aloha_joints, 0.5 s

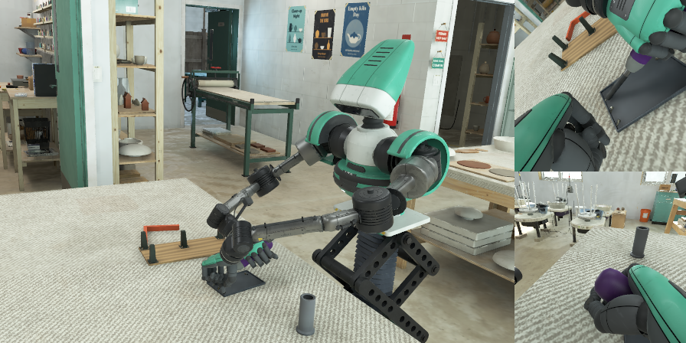R joints 56 24 -60 73 111 -81 -46, 411 9 46, -59 19 -79, 5 98 20, 0, tips 35 63 103, 20 35 71, 5 36 68, -9 33 63, -22 32 60. L joints 84 25 -91 55 117 -56 -65, 608 79 36, 0 1 -100, -15 99 1, 0, tips 21 -44 81, 17 -48 124, 6 -44 74, -10 -40 66, -22 -39 60. Torso joints 227. Base. Camera 1125 1152 686, -48 -84 -25, -88 48 5
[1.460, 0.442, -1.589, 0.958, 2.044, -0.982, -1.130, 0.00, 0.021, -0.044, 0.081, 0.017, -0.048, 0.124, 0.006, -0.044, 0.074, -0.010, -0.040, 0.066, -0.022, -0.039, 0.060, 0.971, 0.427, -1.046, 1.274, 1.935, -1.406, -0.799, 0.00, 0.035, 0.063, 0.103, 0.020, 0.035, 0.071, 0.005, 0.036, 0.068, -0.009, 0.033, 0.063, -0.022, 0.032, 0.060, 0.227, 0.000, 0.000, 0.000]

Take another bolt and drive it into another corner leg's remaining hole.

[1.457, 0.440, -1.588, 0.954, 2.045, -0.982, -1.133, 0.00, 0.021, -0.044, 0.081, 0.017, -0.048, 0.125, 0.006, -0.043, 0.074, -0.010, -0.040, 0.066, -0.022, -0.039, 0.060, 0.837, 0.457, -0.948, 1.311, 2.064, -1.273, -0.926, 0.00, 0.034, 0.065, 0.102, 0.022, 0.045, 0.055, 0.006, 0.045, 0.056, -0.010, 0.044, 0.055, -0.023, 0.042, 0.049, 0.228, 0.000, 0.000, 0.000]
